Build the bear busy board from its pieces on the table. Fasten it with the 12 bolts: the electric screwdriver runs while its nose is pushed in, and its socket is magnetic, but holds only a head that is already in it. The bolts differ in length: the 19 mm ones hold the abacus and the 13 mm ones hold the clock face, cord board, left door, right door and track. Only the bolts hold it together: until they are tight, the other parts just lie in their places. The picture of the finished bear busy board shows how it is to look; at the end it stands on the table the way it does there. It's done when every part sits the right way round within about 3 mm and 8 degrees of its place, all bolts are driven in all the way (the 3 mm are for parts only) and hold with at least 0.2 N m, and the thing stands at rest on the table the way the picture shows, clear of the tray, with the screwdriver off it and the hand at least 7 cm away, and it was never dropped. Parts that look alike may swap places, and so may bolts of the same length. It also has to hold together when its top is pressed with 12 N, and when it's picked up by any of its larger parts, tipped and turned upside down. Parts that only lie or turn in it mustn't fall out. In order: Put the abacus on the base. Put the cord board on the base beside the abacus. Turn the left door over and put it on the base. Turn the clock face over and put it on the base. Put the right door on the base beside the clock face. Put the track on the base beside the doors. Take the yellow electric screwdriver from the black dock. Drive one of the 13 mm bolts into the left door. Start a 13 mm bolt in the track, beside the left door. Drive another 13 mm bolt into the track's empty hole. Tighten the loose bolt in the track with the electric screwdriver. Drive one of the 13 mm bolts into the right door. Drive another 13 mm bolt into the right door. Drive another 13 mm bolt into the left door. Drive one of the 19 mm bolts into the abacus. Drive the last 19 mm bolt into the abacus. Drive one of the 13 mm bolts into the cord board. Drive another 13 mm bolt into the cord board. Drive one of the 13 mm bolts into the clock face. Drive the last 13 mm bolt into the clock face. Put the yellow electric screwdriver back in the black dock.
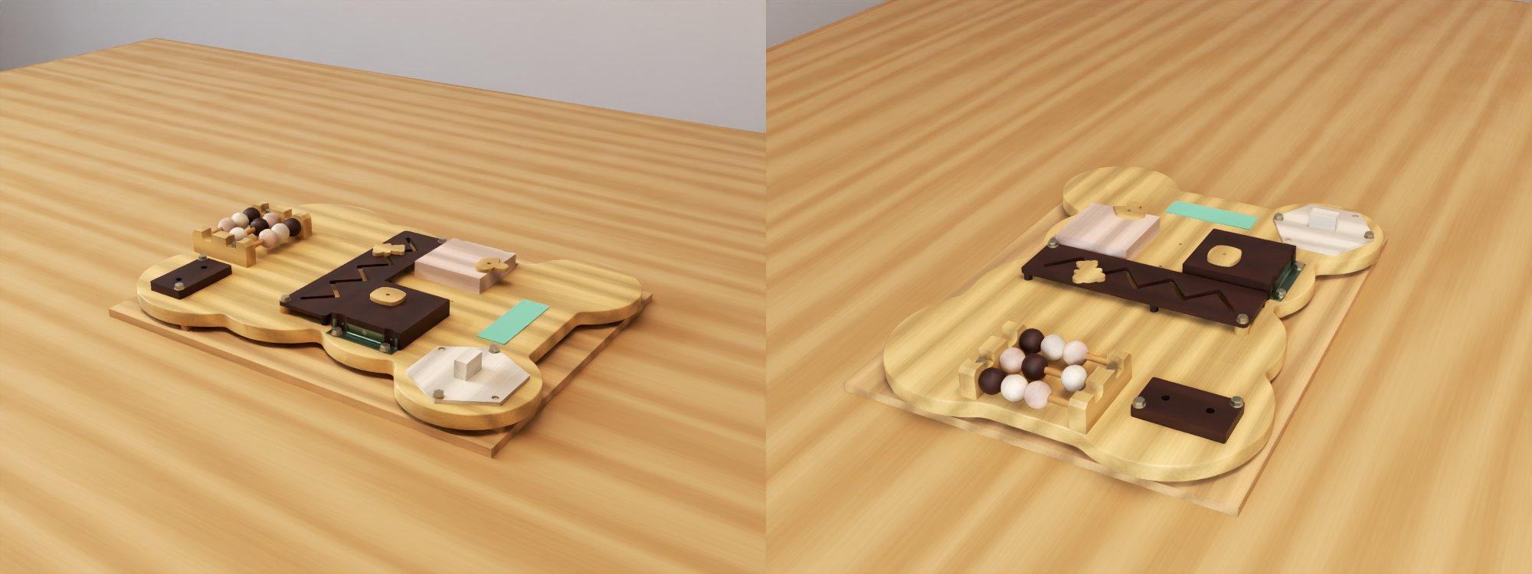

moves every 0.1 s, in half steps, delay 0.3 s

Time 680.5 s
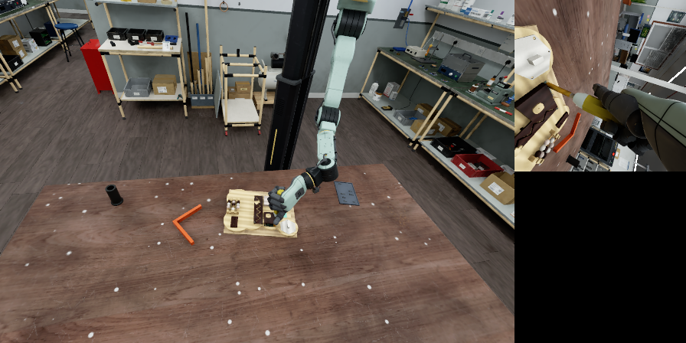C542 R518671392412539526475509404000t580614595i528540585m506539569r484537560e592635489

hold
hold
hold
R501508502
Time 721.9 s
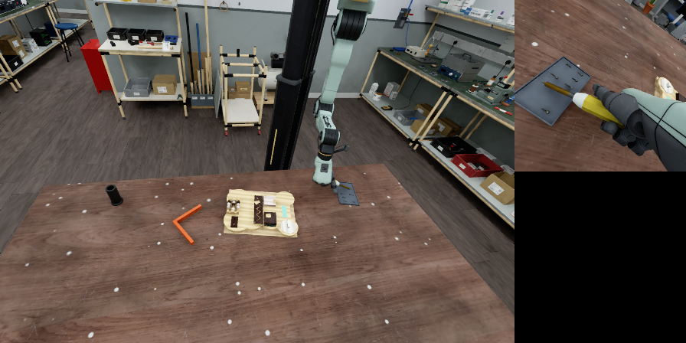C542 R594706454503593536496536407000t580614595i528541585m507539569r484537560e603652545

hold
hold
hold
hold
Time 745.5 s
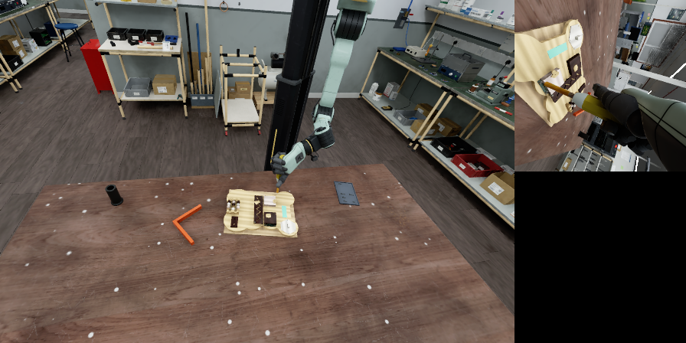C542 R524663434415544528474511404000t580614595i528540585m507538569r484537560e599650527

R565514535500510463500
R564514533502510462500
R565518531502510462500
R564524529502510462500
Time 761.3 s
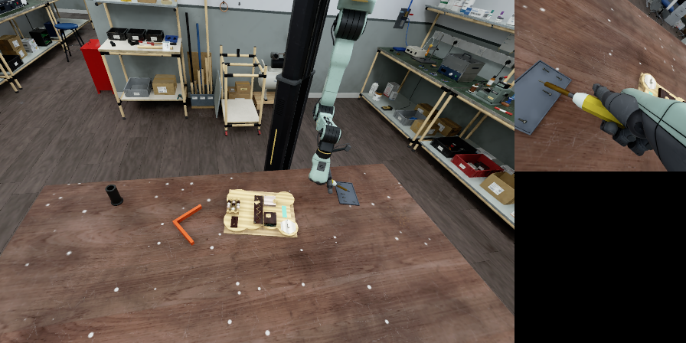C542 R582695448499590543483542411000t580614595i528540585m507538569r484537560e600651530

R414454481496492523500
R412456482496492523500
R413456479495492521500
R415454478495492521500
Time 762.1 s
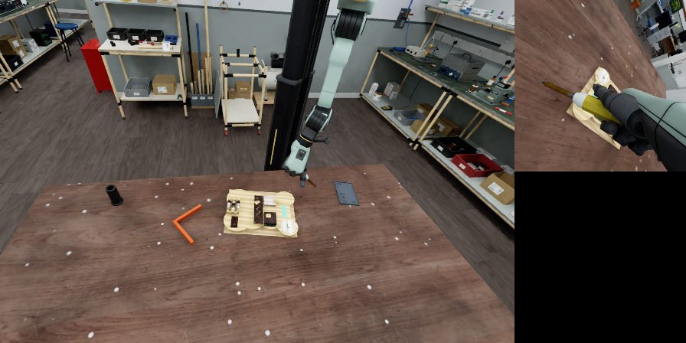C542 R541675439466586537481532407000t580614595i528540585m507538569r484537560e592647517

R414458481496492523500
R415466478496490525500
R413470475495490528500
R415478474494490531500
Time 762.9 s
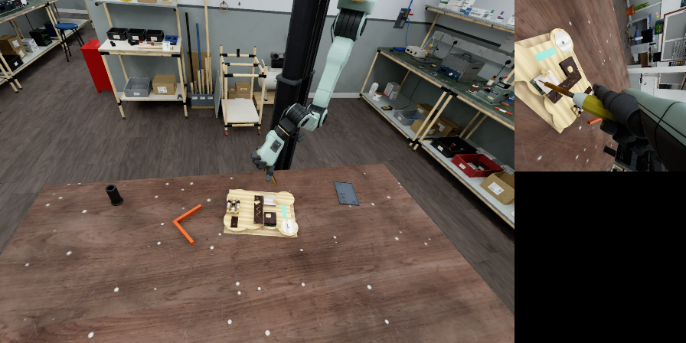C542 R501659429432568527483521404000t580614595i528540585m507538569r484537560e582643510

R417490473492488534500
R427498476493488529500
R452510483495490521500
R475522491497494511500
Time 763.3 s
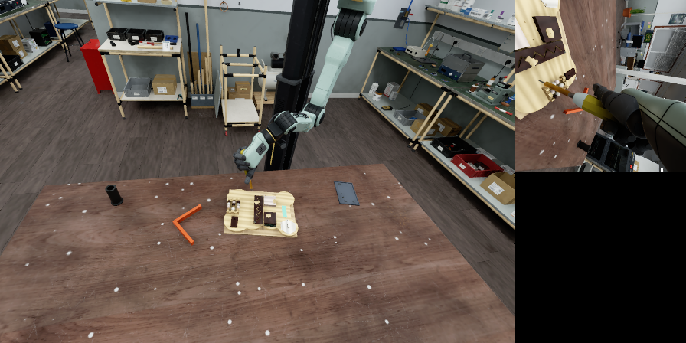C542 R481656423415549519486513402000t580614595i528540585m507538569r484537560e578642509

R494528497
R502524499
hold
R502502499
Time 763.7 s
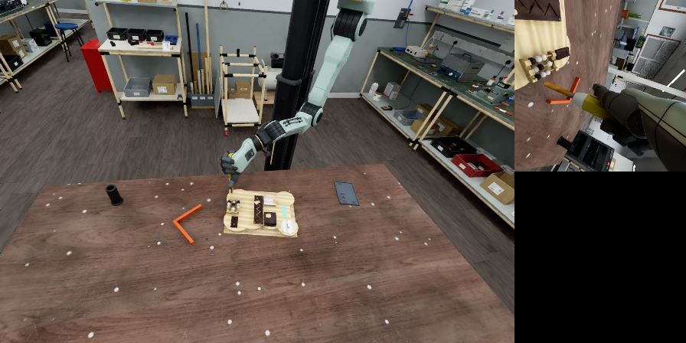C542 R471658419408537514489509401000t580614595i528540585m507538569r484537560e576641509

hold
hold
hold
hold
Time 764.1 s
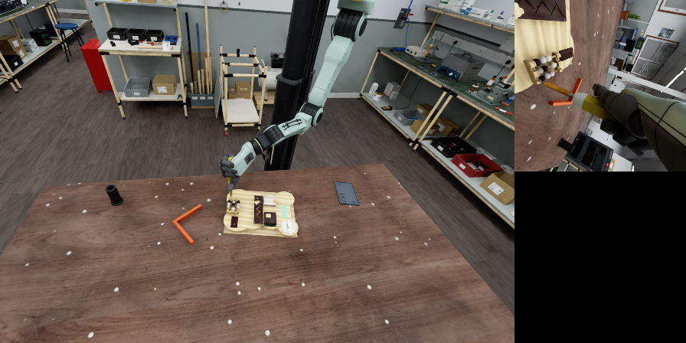C542 R471661419408537513489509401000t580614595i528540585m507538569r484537560e576642509

hold
hold
hold
hold
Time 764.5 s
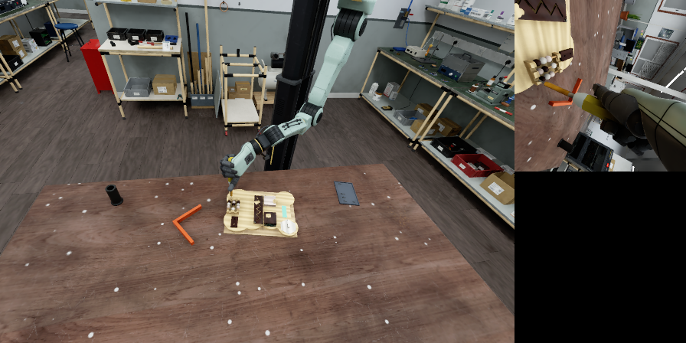C542 R471661419408537513490509401000t580614595i528540585m507538569r484537560e576642509

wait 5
R500502500
R500508500
R500508500
R500506500
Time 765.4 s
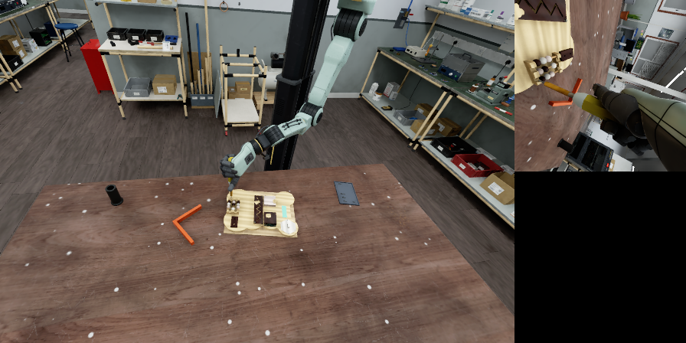C542 R471661419408537513490509401000t580614595i528540585m507538569r484537560e576642509

R501504502
R501502502
hold
R504502503
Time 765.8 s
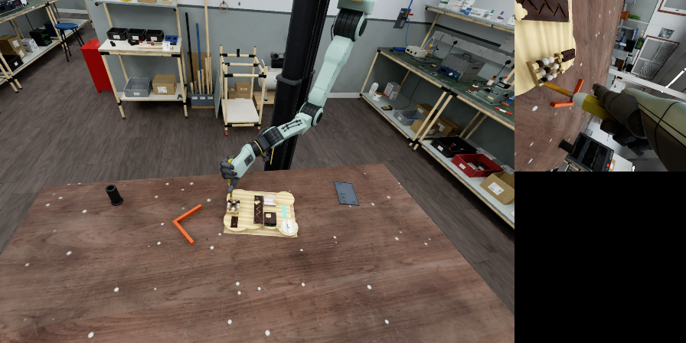C542 R471663419408537513490509401000t580614595i528540585m507538569r484537560e576642509

R505500504
R505500504
R504500503
hold
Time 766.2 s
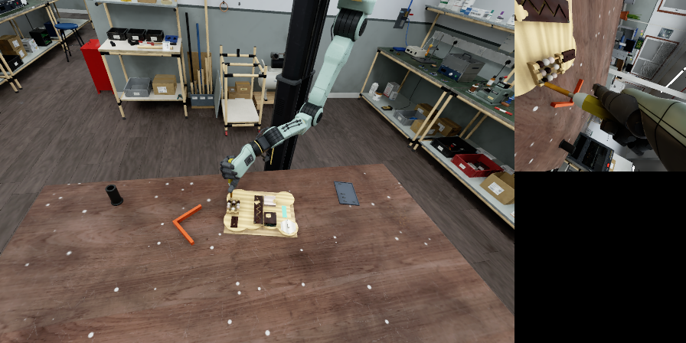C542 R471663420408538513490509401000t580614595i528540585m507538569r484537560e577642510

hold
R501498497
R500500496
hold
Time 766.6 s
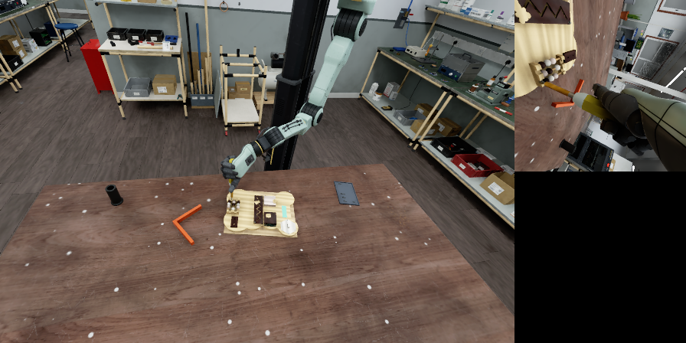C542 R472663420408537513490509401000t580614595i528540585m507538569r484537560e577642510

hold
R500498500
hold
hold
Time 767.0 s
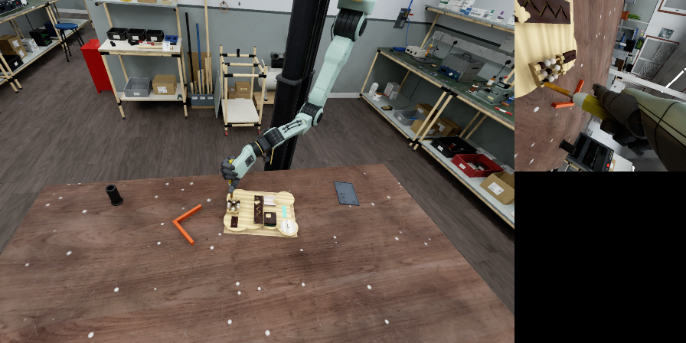C542 R472664419408537513490509401000t580614595i528540585m507538569r484537560e577642510

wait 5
R500500500
R500502500
R500504500
R500504500
R501504502
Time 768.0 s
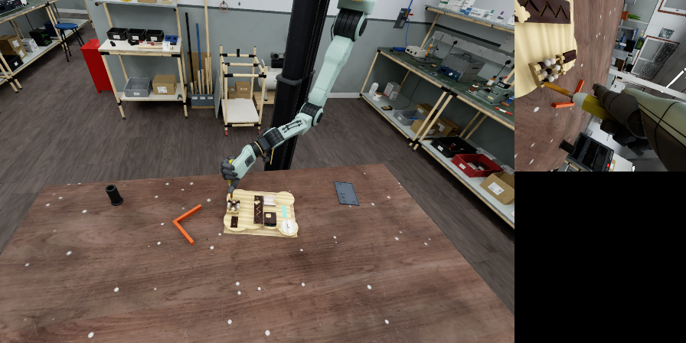C542 R471664419408537513490509401000t580614595i528540585m507538569r484537560e577642509

R501504502
hold
R502502499
R502502499
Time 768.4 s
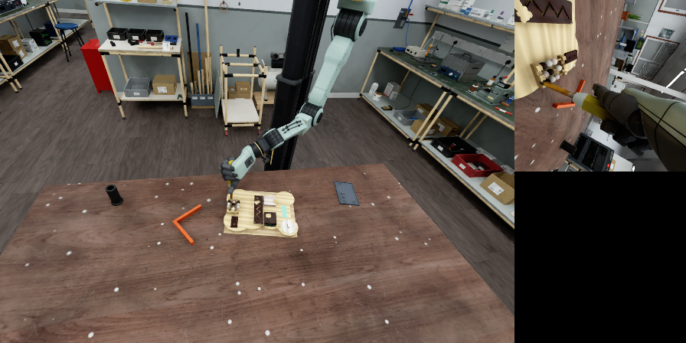C542 R471665419408537513490509401000t580614595i528540585m507538569r484537560e577642510

hold
hold
hold
hold
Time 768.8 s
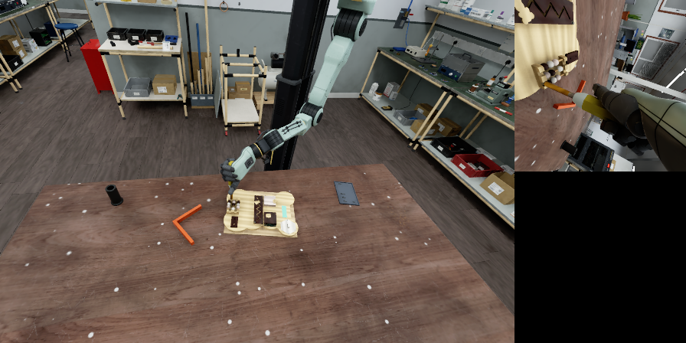C542 R471666419408537513490509401000t580614595i528540585m507538569r484537560e577642509

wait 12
R501500502
R499502503
R496504502
R496506502
R496510502
R496512502
hold
hold
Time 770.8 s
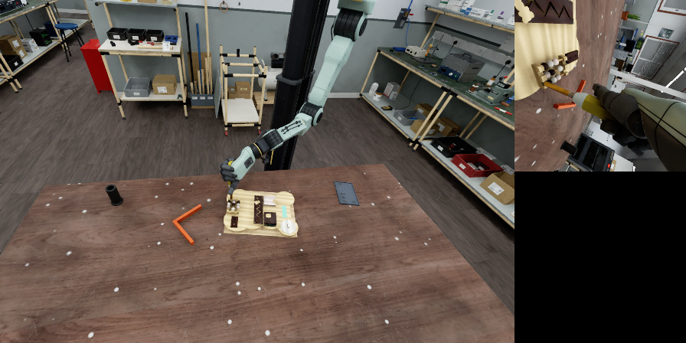C542 R471666419408538513490508401000t580614595i528540585m507538569r484537560e576642509

R498508501
hold
hold
R501508502
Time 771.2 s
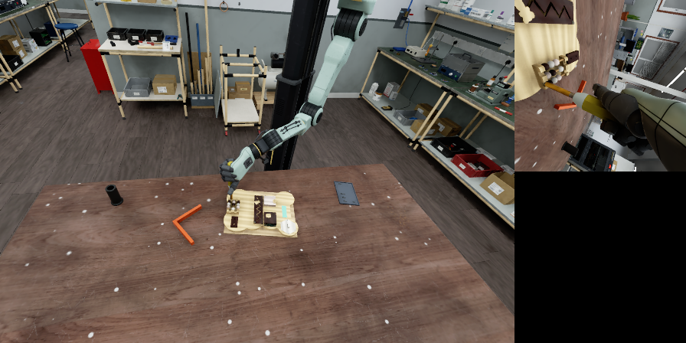C542 R471667419409539513490508401000t580614595i528540585m506538569r484537560e576642509

hold
R499510503
hold
hold
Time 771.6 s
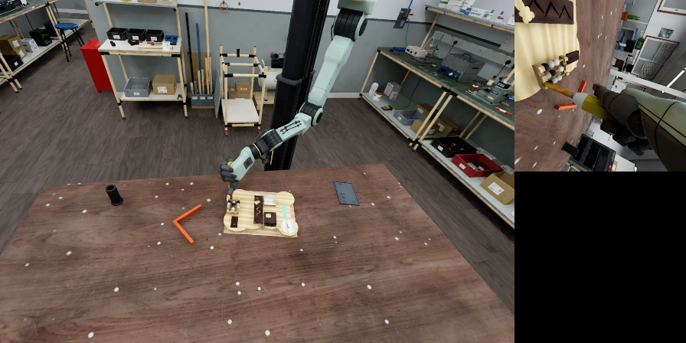C542 R471667419409539513490509401000t580614595i528540584m506538569r484537560e576642509

hold
hold
R501510502
hold
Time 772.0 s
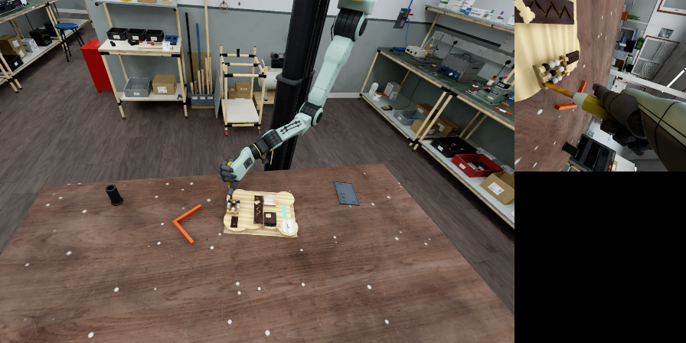C542 R471667419409539512490508401000t580614595i528540584m506538569r484537560e576642509

hold
hold
hold
hold
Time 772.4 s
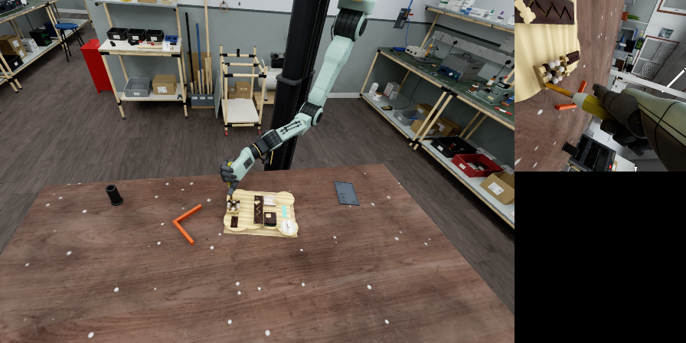C542 R471667419409539513490508401000t580614595i528540585m506538569r484537560e576642509

hold
R499510503
hold
hold
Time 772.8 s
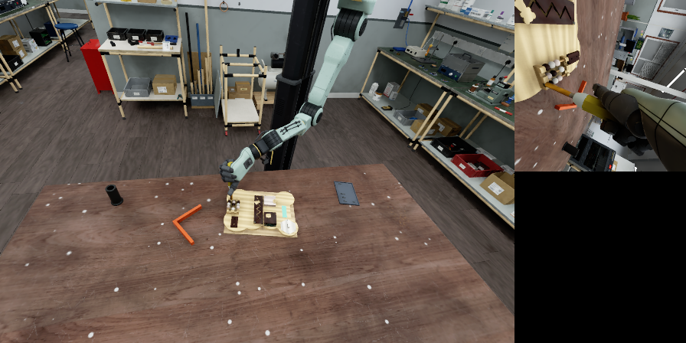C542 R471667419409539513490509401000t580614595i528540585m506538569r484537560e576642509

hold
hold
hold
hold
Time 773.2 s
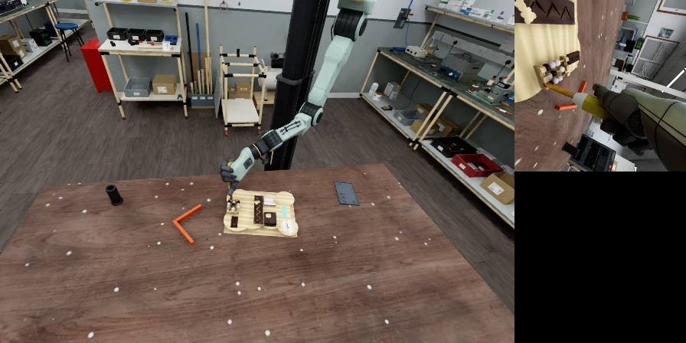C542 R471668419409539512490508401000t580614595i528540584m506538569r484537560e576642509

hold
R499510503
hold
hold
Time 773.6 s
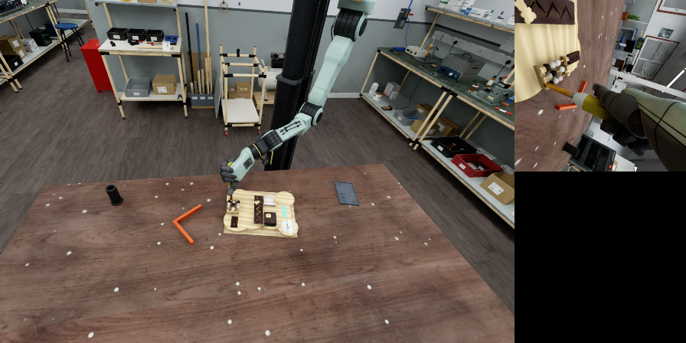C542 R471668419409539513490508401000t580614595i528540584m506538569r484537560e576642509

hold
hold
hold
hold
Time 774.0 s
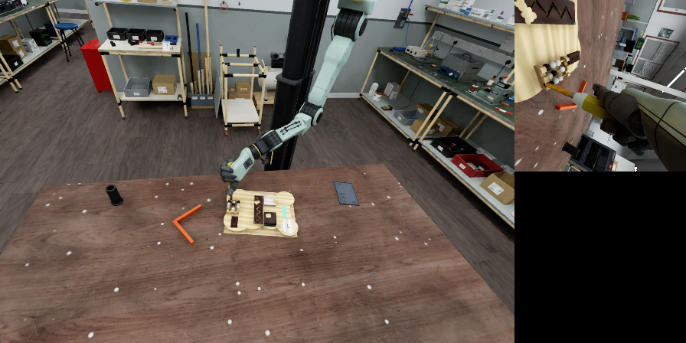C542 R471668419409539512490508401000t580614595i528540584m506538569r484537560e576642509

R500508500
hold
R499510503
R499508503
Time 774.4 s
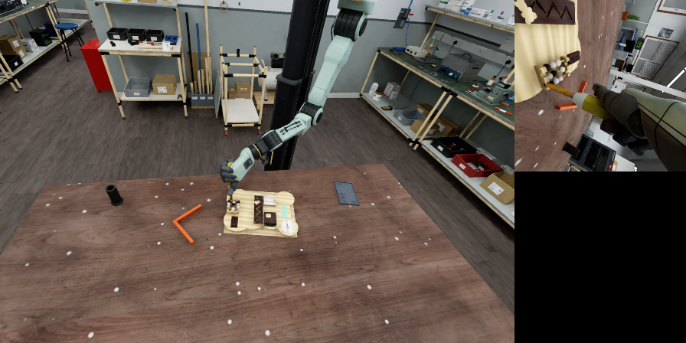C542 R471668419409539513490508401000t580614595i528540584m506538569r484537560e576642509

hold
hold
R501510502
hold
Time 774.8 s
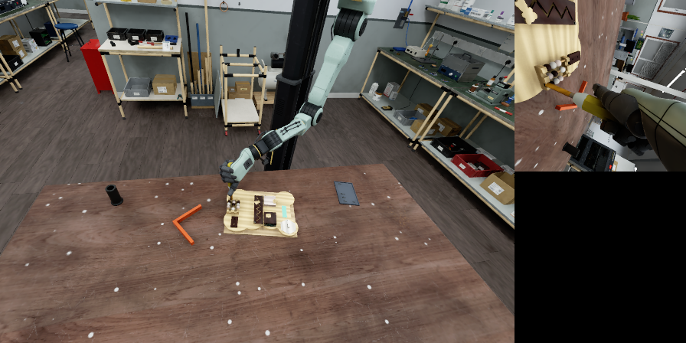C542 R471668419409539513490508401000t580614595i528540584m506538569r484537560e576642509

hold
hold
R498508501
hold
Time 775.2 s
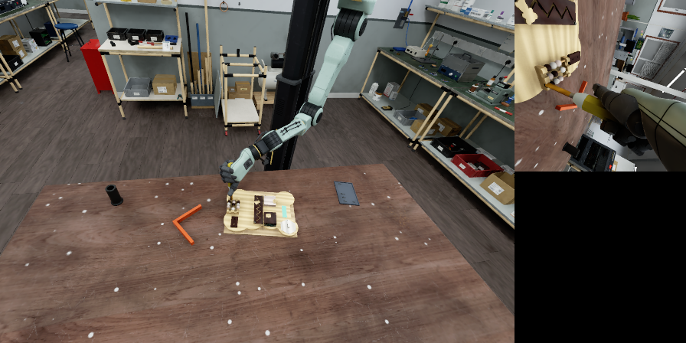C542 R471668419409539513490508401000t580614595i528540585m506538569r484537560e576642509

hold
R499508503
hold
hold
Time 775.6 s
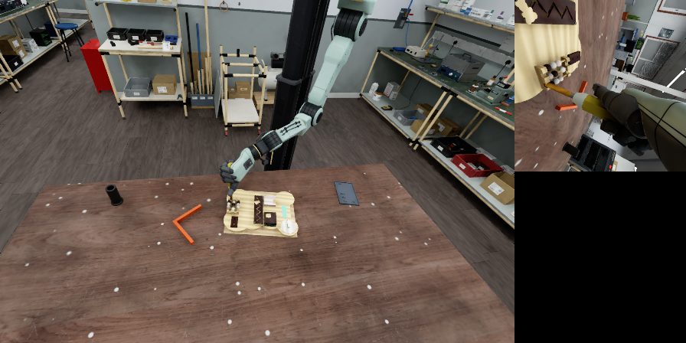C542 R471668419409539513490509401000t580614595i528540584m506538569r484537560e576642509

hold
hold
hold
hold
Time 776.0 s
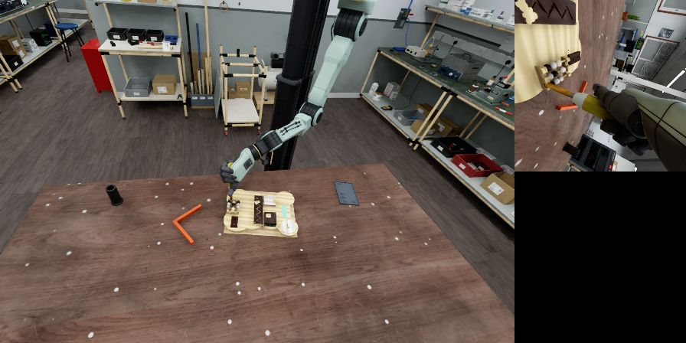C542 R471668419409539513490509401000t580614595i528540584m506538569r484537560e576642509

hold
hold
R499508503
hold
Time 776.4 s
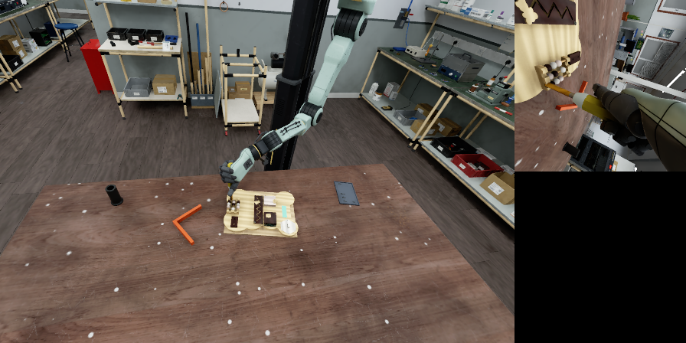C542 R471668419409539512490509401000t580614595i528541585m506539570r484537561e576642509

hold
hold
hold
hold
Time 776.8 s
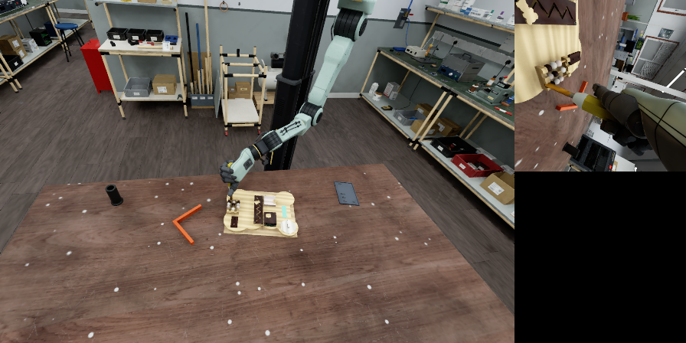C542 R471668419409539512490508401000t580614595i528540585m506538570r484537560e576642509

hold
R500506500
R502500499501494502500
R503496496501490502500
R503496496499488503500
R504496498
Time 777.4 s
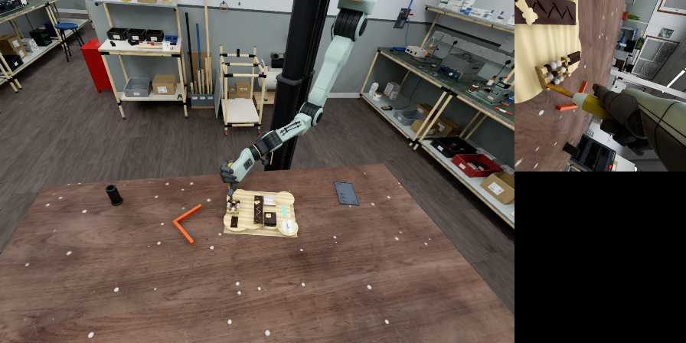C542 R471668419408539511492509401000t580614595i528540585m506538570r484537560e576642510

R504496503501502502500
hold
R501494502500502500500
hold
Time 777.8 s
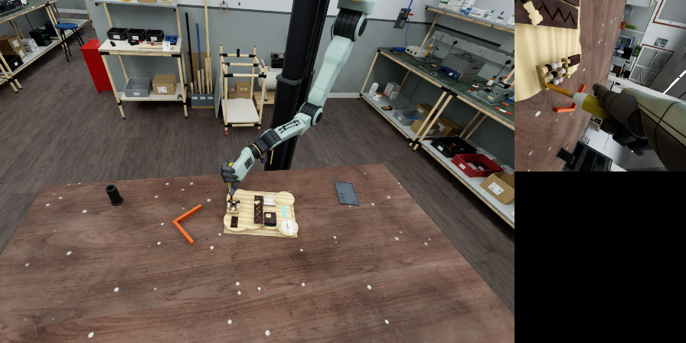C542 R471668418407537507496509400000t580614595i528541585m507538570r484537560e577642511

R500492500
R500490500
hold
hold
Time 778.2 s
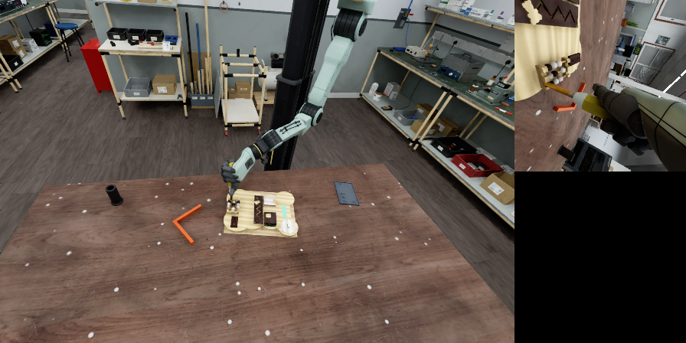C542 R471667418407537508495509401000t580614595i528540585m507538570r484537560e577642511

hold
hold
hold
hold
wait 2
